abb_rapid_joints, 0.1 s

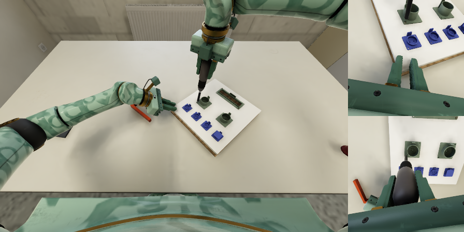R joints 118 24 -105 88 -106 101 -115, 545 -110 206, 0 -1 -100, -57 -82 1, 34. L joints 61 35 -71 97 -105 46 -49, 509 4 49, 14 -80 -59, -99 -17 0, 15. Torso joints 249. Base. Head 0 58. Camera 174 0 508, 53 0 -85, 0 -100 0
T_ROB_R: MoveAbsJ [117.8,24.1,-104.6,87.5,-106.1,100.6,-115.4], vmax, fine, tool0;
T_ROB_R: g_MoveTo 34.0;
T_ROB_L: MoveAbsJ [61.3,35.2,-71.2,97.3,-105.0,46.4,-49.4], vmax, fine, tool0;
T_ROB_L: g_MoveTo 14.7;
Set_torso [249.0];
Set_base [0.0,0.0,0.0];
Set_head [0.0,58.0];

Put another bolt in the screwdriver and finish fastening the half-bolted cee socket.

T_ROB_R: MoveAbsJ [118.3,24.2,-104.5,87.5,-105.9,101.1,-115.7], vmax, fine, tool0;
T_ROB_R: g_MoveTo 0.0;
T_ROB_L: MoveAbsJ [62.7,38.5,-70.2,100.7,-104.9,49.1,-44.5], vmax, fine, tool0;
T_ROB_L: g_MoveTo 10.6;
Set_base [0.1,0.1,0.0];
